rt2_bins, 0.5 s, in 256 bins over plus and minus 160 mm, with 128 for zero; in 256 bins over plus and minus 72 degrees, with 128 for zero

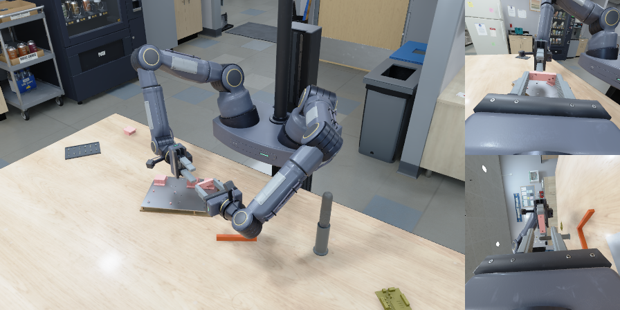R 495 -17 182, 34 94 0, 0 0 -100, 34. L 517 66 184, -34 -94 -3, -94 34 -3, 54. Base. Camera 1331 799 1007, -66 -51 -54, -60 80 -2

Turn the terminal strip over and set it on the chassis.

0 128 128 128 128 128 128 175 132 123 124 127 131 128 153 128 128 128
